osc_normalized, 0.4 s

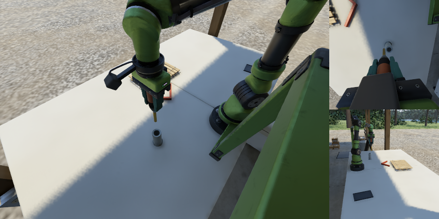R 216 292 1009, 1 0 -100, -100 1 -1, 33. Camera 29 445 1297, 40 -44 -80, -74 -67 0

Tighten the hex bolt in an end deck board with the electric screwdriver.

[0.403, -0.372, -0.034, -0.012, -0.003, 0.436, 0.51]
